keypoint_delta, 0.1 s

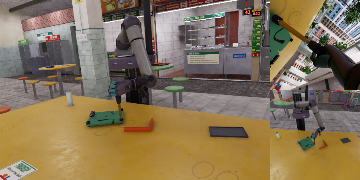R -170 246 1105, -92 9 39, -39 3 -92, 0, tips 35 64 102, 20 39 66, 5 39 66, -10 35 61, -23 36 55. Base. Camera 421, -2 22 98, 100 8 0

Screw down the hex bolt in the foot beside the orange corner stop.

R500505502499496500499497500t499500500i501506493m499507492r499509493l501506494 B500500500
